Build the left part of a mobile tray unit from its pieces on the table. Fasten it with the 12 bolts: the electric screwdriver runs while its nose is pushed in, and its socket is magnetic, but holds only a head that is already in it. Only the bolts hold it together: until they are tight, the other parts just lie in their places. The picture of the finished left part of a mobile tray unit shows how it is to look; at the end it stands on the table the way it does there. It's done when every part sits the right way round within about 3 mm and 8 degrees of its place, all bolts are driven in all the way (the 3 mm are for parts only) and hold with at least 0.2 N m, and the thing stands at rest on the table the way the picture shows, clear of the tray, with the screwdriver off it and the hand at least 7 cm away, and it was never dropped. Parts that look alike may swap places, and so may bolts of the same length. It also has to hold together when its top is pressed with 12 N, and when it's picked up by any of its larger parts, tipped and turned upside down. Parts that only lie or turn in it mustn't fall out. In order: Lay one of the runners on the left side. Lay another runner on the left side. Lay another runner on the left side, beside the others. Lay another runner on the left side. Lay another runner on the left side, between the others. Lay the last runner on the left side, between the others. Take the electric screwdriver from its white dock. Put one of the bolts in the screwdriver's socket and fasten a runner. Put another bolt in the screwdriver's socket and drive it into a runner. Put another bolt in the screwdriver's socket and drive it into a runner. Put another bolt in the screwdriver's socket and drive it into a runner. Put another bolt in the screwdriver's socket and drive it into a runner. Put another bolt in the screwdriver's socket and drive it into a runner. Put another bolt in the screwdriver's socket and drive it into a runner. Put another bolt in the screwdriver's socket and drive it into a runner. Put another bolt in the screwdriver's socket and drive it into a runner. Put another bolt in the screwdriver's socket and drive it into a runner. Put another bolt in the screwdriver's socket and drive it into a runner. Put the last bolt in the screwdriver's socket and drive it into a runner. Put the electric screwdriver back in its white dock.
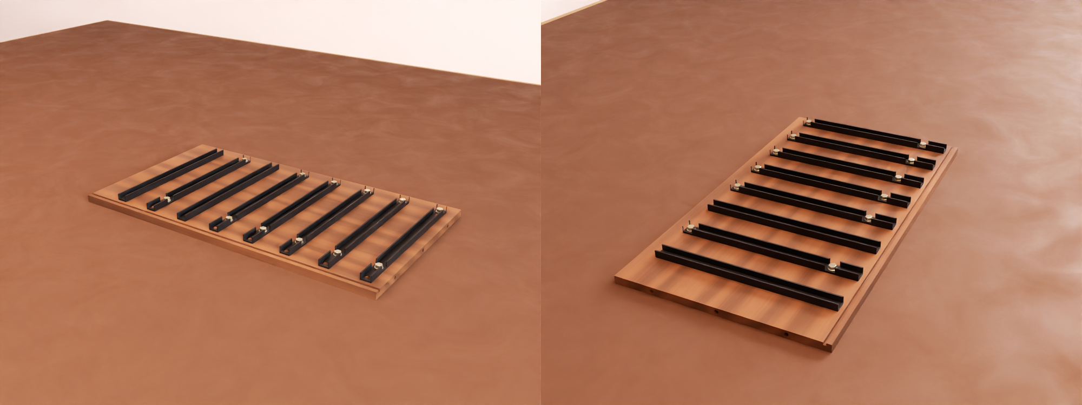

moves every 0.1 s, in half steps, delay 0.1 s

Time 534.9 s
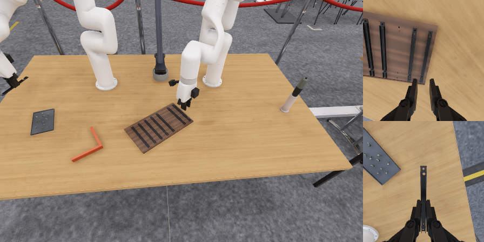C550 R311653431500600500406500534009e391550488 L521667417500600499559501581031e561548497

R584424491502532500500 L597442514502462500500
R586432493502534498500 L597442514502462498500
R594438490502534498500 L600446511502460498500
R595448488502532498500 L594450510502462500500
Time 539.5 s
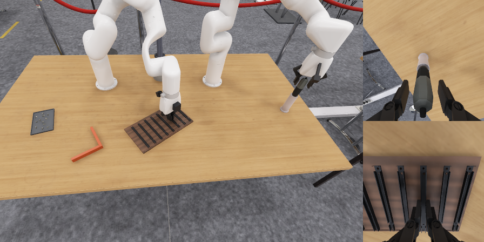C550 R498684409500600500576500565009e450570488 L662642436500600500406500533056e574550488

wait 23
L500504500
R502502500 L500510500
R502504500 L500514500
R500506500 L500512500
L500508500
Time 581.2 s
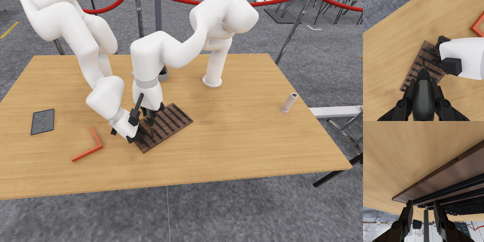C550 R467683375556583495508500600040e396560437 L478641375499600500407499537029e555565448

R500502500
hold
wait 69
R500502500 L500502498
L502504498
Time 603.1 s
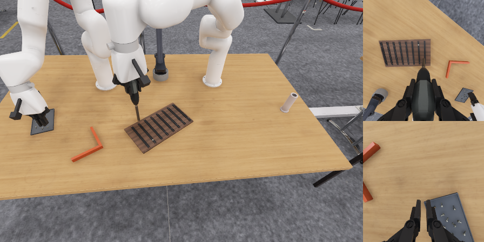C550 R351672385514595471401512490010e391550465 L465614381500600500422500438029e543565452

R434516502492472517500
R450524502494480513500
R462532505497486510500e462510483
R478532503499492506500
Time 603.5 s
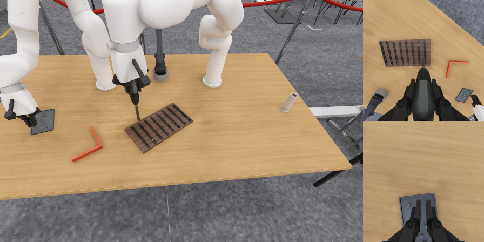C550 R339677385510595469404501474010e384552461 L465614381500600500422500438029e543565452

R490528501
R498520498
R498516500
hold
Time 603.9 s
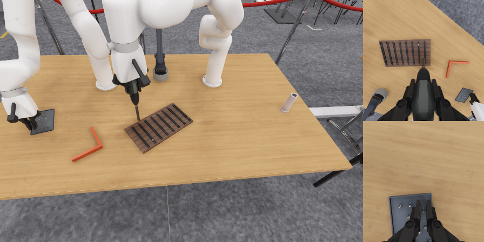C550 R338682386509595469404500472010e380553459 L465614381500600500422500438029e543565452

hold
hold
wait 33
R500502500
R500506500500498500500
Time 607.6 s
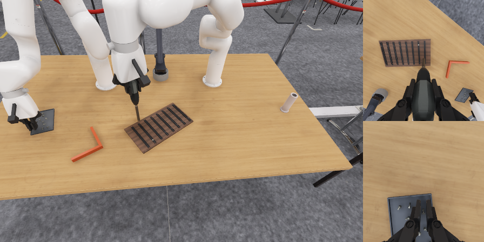C550 R338682385509595469404500473010e379553459 L465614381500600500422500438029e543565452

R500510502500496500500
R500510502
R502510502500498500500
R502508500
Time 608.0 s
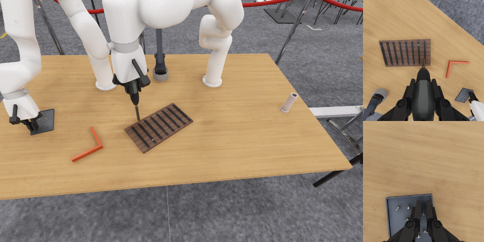C550 R338684386510595469404500471010e378554458 L465614381500600500422500438029e543565452

R500506500
R500504500500500500495
R500504500500500500495
R500504500500500500495
hold
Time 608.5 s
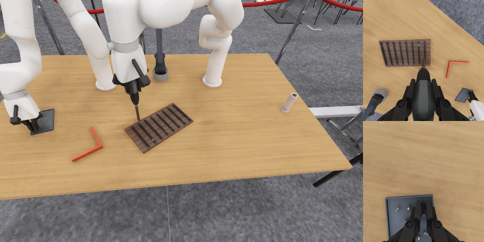C550 R338685386510595469405500470005e378554458 L465614381500600500422500438029e543565452

R500504500500500500495
hold
hold
hold
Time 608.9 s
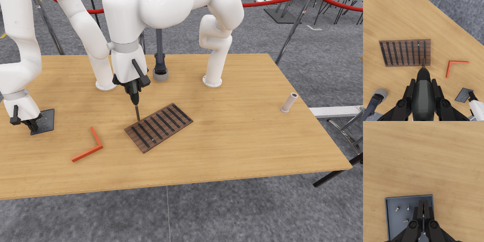C550 R338685386510595469405500470002e378554457 L465614381500600500422500438029e543565452

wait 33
R500500502
R500496500 L500498500500496500500
R502486500 L498498500500490500500
R508474497502502500500 L498496500500484500500
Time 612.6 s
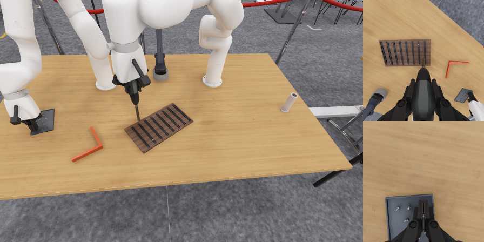C550 R338684386510595469404500470002e378554458 L465614381500600500424500435029e543565452

R520468497505504495500 L498494500500480500500
R538466495511506493500 L500492500500472500500
R554466493517510490500 L500490502500468500500
R577472490523512487500 L500490502500466500500
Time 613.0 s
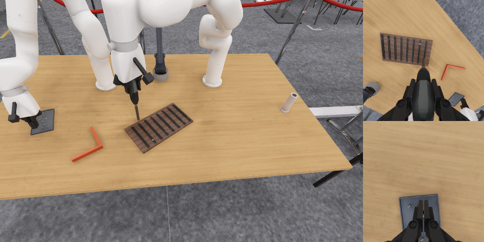C550 R346677385512596475403506475002e386551462 L465613381500600500438500422029e542565452

R590478491526516485500 L498492500500466500500
R597480490528516484500 L500494500502468500500
R599480489530516484500 L500498500502474500500
R607480488532518486500 L502502498500478500500
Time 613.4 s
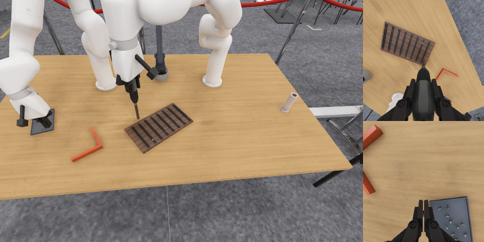C550 R366672383521598493403520490002e391550463 L465612381500600501457501410029e541566452

R603484489533518488500 L500506500500486500500
R606488491533516488500 L500508500500492500500
R604490491535518488500 L500506500
R603488487533518490500 L500504500500498500500
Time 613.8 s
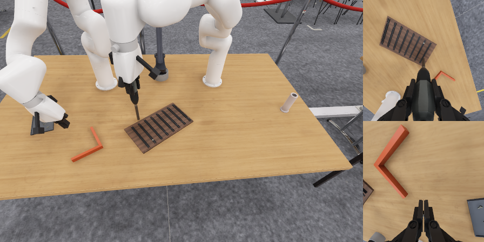C550 R387669381529595513404528509002e391551458 L464614381500600501464501407029e541565453

R601488487533516492500
R601490487535516491500 L498500500
R597494490535516493500
R599498487536516495500
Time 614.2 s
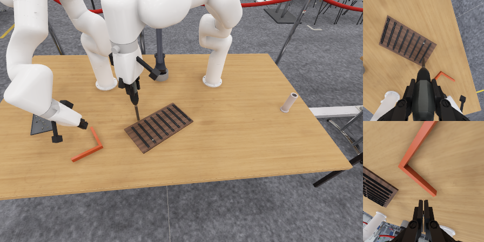C550 R408667378536588531408528527002e389555449 L464615381500600501464501407029e541565453

R605500489536514495500e485536433
R602502491536514497500
R598500492534514498500
R604502491536512499500
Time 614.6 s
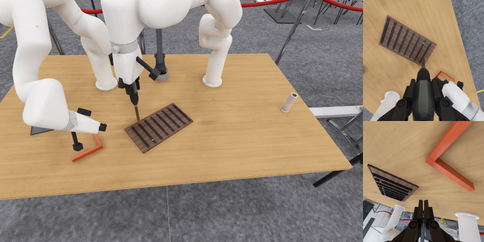C550 R430667376542577549412521543002e387563435 L464615381500600501464501407029e541565453

R606504491538512501500
R600502491534510502500
R594502494531510502500
R581500504526506501500
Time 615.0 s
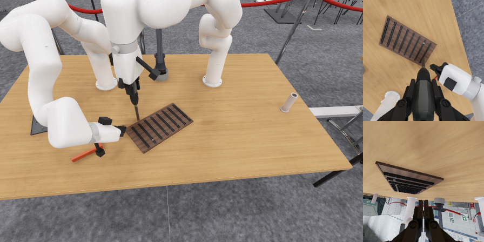C550 R451668375545563563416507553002e391574421 L464615381500600501464501407029e541565453

R564498510520504501500
R544498515512504500500
R526496513506504501500
R509494511
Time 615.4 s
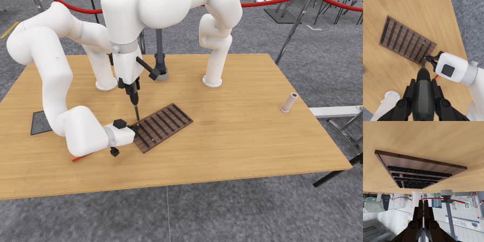C550 R461667377546556569417500556002e395578418 L464615381500600501464501407029e541565453

R505494507
hold
hold
hold
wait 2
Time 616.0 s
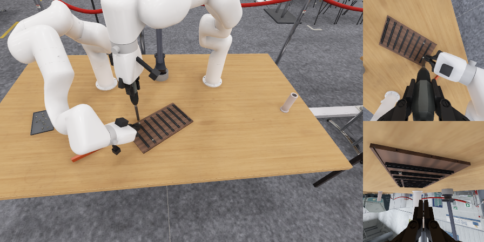C550 R462667378546556569417500556002e395577418 L464615381500600501464501407029e541565453

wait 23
L500504500
L502512500500498500500
L502516500500496500500
L502514500500496500500
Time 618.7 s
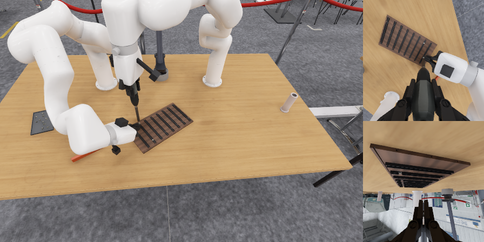C550 R462667378546556569417500556002e395577418 L465617381500600501466501406029e541565453

L500512500
R500498500 L500512498500498500500
L500510498
L500506498
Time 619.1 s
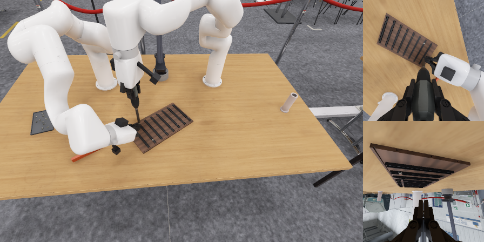C550 R462666378546556569417500556002e395577418 L464620381500600501467501406029e542565453

R500500500 L502502500500494500500
L502502502500488500500
L502502502500486500500
L500502502500484500500
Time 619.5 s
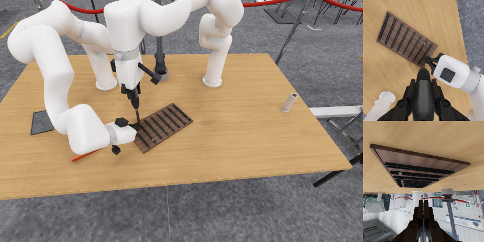C550 R462667378546556568417500556002e395577418 L465620381500600501473500404029e542564453

L500502502500484500500
L500500502500486500500
L500502500500490500500
L500502500
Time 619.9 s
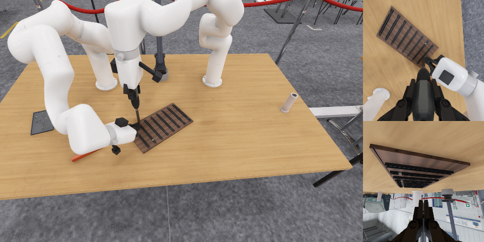C550 R462667378546557568417500556002e395577418 L465620381500600500483500401029e542564454

hold
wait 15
L500498500
L500494502
L500492502500512500500
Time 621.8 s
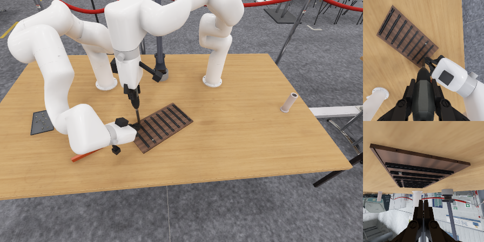C550 R462666378546557568417500556002e395577418 L465620381500600500484500401029e542564454

L500496502500526500500
L500498500500524500500
hold
L498500500
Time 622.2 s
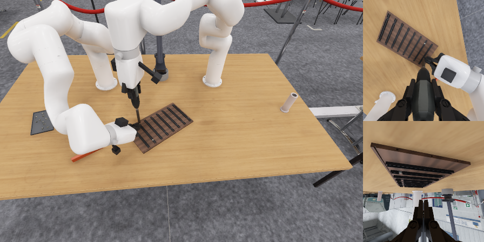C550 R462666378546556568417500556002e395577418 L465620381500600500470500405029e542564454

hold
L500500498502492500500
L500500498502480500500
L500500500500474500500
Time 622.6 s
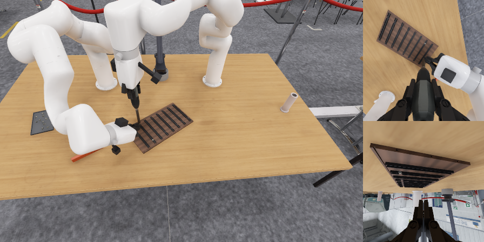C550 R462666378546556569417500556002e395577418 L465620381500600501477501403029e542564453

L500500502500474500500
L500498502500476500500
L500496500500476500500
L500498502500484498500
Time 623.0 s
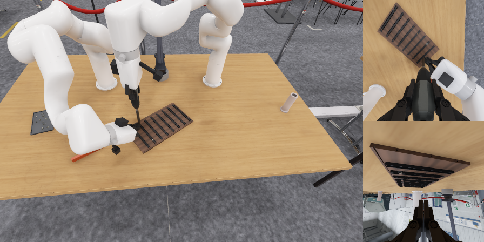C550 R462666378546556569417500556002e395577418 L465620381500600501495501400029e542564454

L500500502
hold
hold
hold
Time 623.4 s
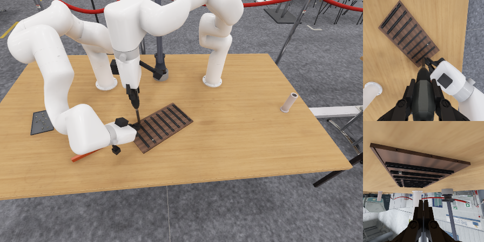C550 R462666378546556569417500556002e395577418 L465620381500600501498501400029e541564455

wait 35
R500500500500500500514
R500500500500500500503
hold
R498500498 L500496502
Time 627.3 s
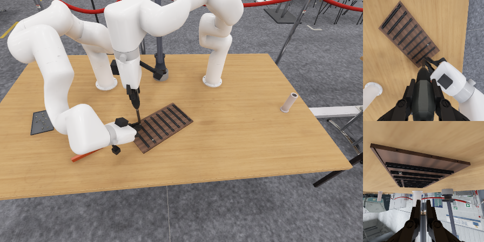C550 R462666378546556568417500556020e395577418 L465621381501600501498501400029e541564454

R498500496 L502496504
R495502495498500500500 L502498512
R496506499494500503500 L501502520e516488512
R499510508489500507500 L492512535
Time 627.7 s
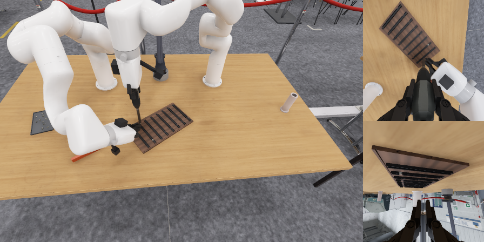C550 R461667377546557568417500556008e395577419 L465621383500600501498501400029e543562456

R502512518483500512500 L487522544
R506514530476500515500 L479538553
R507518535472500518500 L476546551498500502500
R507526537474500517500 L480550545
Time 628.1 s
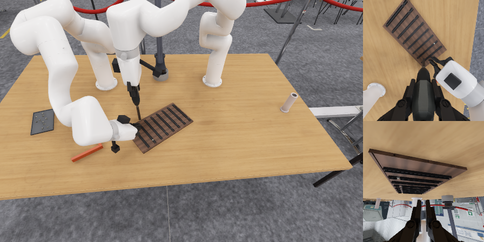C550 R462670381540570559417500556008e398568427 L462627392500600501498501400029e544559461

R504534534478502517500 L484546534
R501540522481502512500 L491542521
R504540516487500508500 L495534511
R501534508493500505500e499504496 L498528502
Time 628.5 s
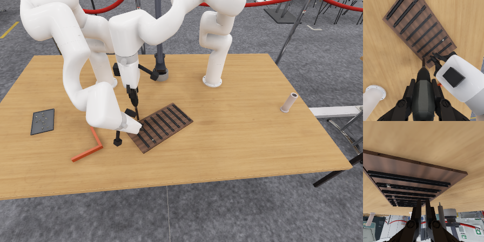C550 R463677387533581548417500557008e401563433 L459637399500600500498500400029e544559462

R502524502 L498520500
R500518498 L498512500
R500514498 L500504498
L500502498
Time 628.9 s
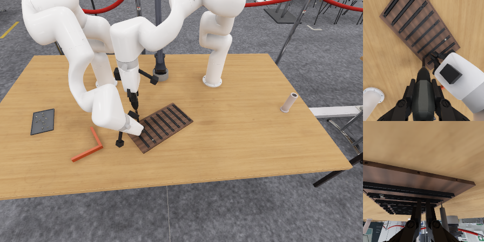C550 R463682388532583546417500557008e400565431 L459641399499600500498500400029e544559461

R500502500
hold
hold
hold
hold
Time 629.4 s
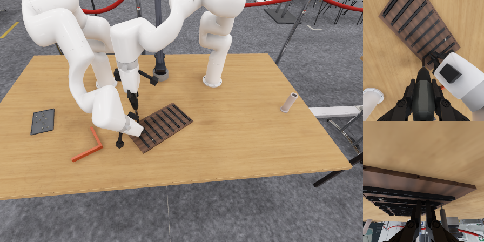C550 R463683388532583546418500557008e400565431 L459641399500600500498500400029e544559461

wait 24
R500502500
L502502502
R500504502 L502504504
R500506502 L502504502
R498506502 L500502500
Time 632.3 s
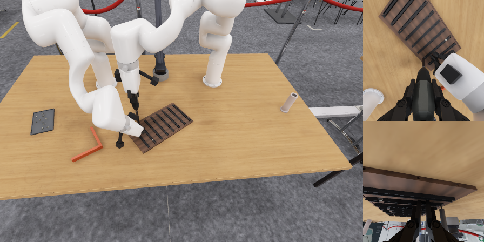C550 R463683388532583546418500557008e400565430 L459642399500600500498500400029e544559461

R498508502 L500502500
R497510504 L500504502
hold
hold
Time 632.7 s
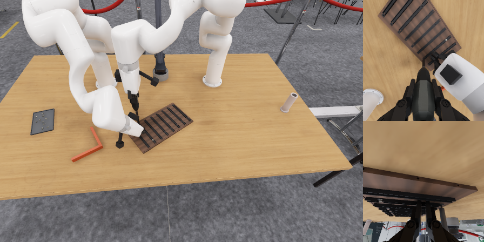C550 R463683388532583546418500557008e400565430 L459643399499600500498500400029e544559461

hold
hold
hold
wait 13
L500498500502500500500
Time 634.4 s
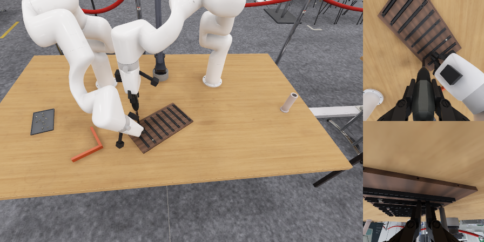C550 R463683388532583546418500557008e400565430 L459643399499600500498500400029e544559461

hold
L500504500
L502512502
L502514504
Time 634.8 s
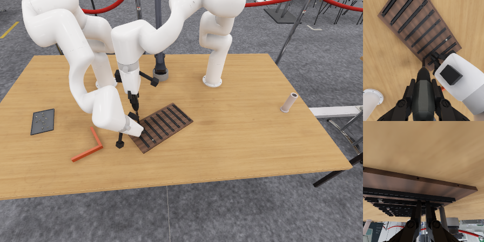C550 R463683388532583546418500557008e400565430 L459644399499600500498500400029e544559461

L505514505
L504516503
hold
hold
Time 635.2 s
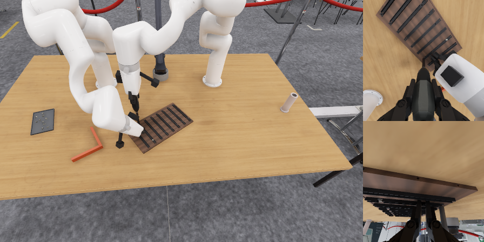C550 R463683388532583546418500557008e400565430 L459644399499600500498500400029e544559461

hold
L504512503
hold
L504514503
